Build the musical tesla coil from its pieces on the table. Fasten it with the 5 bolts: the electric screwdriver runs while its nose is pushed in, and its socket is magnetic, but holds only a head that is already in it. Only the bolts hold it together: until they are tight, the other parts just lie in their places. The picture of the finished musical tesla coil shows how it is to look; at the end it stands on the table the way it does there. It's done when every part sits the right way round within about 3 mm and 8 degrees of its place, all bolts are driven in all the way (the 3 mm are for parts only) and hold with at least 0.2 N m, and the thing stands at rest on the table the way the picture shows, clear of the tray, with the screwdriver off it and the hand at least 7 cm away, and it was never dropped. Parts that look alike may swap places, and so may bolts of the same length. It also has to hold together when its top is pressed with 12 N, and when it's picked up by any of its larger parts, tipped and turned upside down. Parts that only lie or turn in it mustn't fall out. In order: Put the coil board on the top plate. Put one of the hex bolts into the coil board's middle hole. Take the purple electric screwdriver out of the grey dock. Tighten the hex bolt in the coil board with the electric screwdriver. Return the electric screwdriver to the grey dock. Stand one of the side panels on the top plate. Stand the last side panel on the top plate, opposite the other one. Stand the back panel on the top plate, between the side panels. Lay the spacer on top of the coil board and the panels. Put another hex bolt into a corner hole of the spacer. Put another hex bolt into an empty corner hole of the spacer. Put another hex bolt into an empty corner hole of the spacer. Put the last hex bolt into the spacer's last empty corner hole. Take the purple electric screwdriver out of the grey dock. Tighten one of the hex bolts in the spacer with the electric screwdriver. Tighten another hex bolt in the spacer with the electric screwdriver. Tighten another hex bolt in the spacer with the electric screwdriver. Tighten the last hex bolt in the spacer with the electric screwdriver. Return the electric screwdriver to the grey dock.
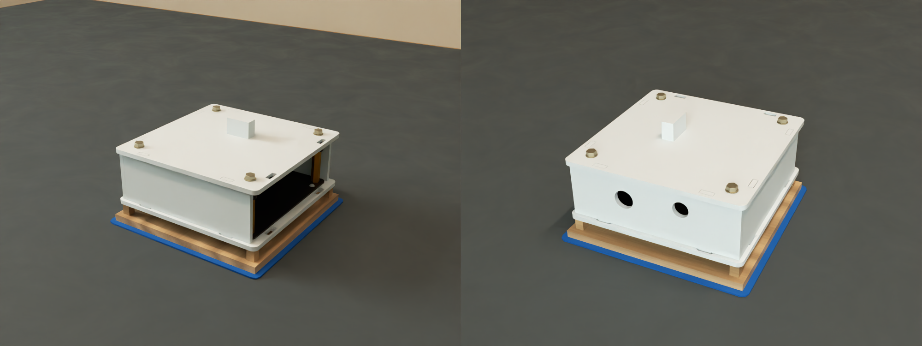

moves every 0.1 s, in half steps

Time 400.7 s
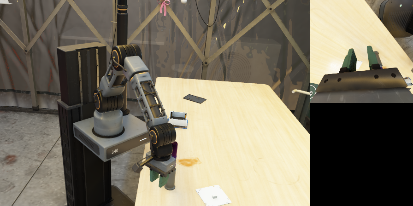C524 R517677463499600500426499567030e480578523

R577540531499520498500
R583546532500520500500
R586548532500520500500
R586546532499520498500
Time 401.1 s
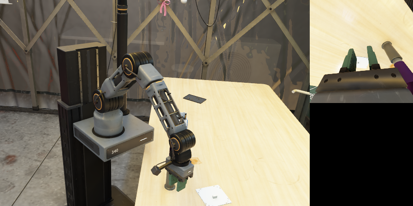C524 R535687470499600500437499578030e490585521

R586544532499520498500
R587542531499520498500
R588542533501520497500
R586542532501522497500
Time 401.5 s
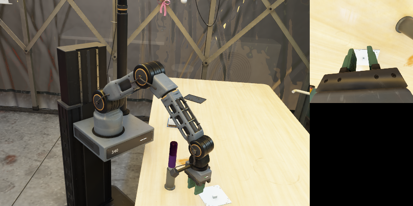C524 R554696478500600500450500587030e502594522

R586544532500522500500
R586544532500520500500
R577540531499518498500
R567534525499516498500
